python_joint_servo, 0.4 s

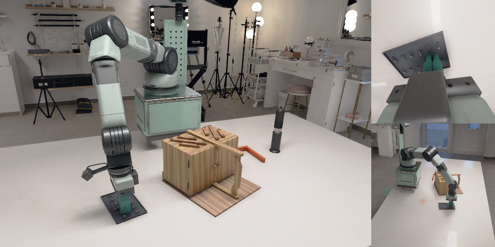R joints 46 67 24 89 -38 34 -96, 456 -282 17, 0 4 -100, 100 7 1, 6. Camera 1160 -374 549, -87 35 -35, 37 93 2
arm.servo_j([0.810, 1.164, 0.427, 1.556, -0.670, 0.589, -1.673])
arm.gripper.move(0.006)

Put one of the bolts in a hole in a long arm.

arm.servo_j([0.830, 1.075, 0.478, 1.606, -0.630, 0.649, -1.685])
arm.gripper.move(0.000)
